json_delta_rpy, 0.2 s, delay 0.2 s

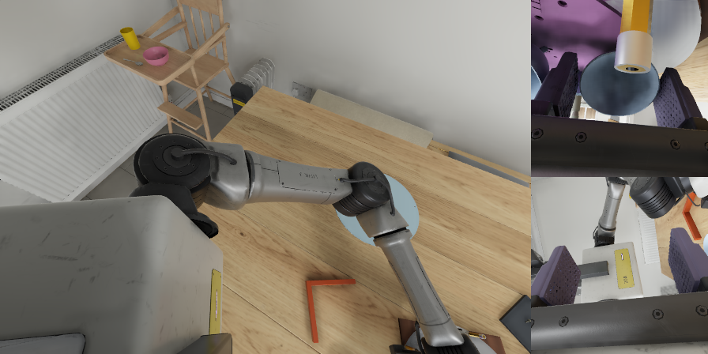R 561 -260 260, -23 97 -8, 6 -7 -100, 88. L 579 -87 40, 58 -16 -80, 27 96 1, 74. Base. Camera 165 66 633, 4 49 -87, 100 -8 0

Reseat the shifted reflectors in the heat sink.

{"left": {"grip": 0.59}}
